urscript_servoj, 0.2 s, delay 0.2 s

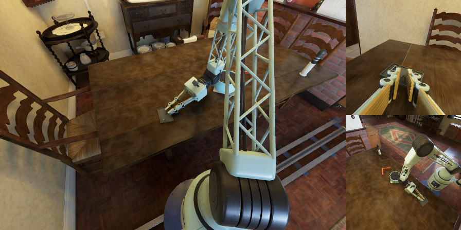R joints 30 56 117 47 74 5, 547 -24 26, -17 92 -35, 98 18 0, 17. Torso joints 7. Base. Camera 48 180 670, 56 -25 -79, -41 -91 0
servoj([0.5282, 0.9689, 2.0506, 0.8264, 1.2866, 0.0938])
rq_move(230)
set_torso([0.007])
set_base([0.000, 0.000, 0.0000])

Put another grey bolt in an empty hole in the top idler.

servoj([0.5281, 0.9706, 2.0499, 0.8266, 1.2859, 0.0931])
rq_move(245)
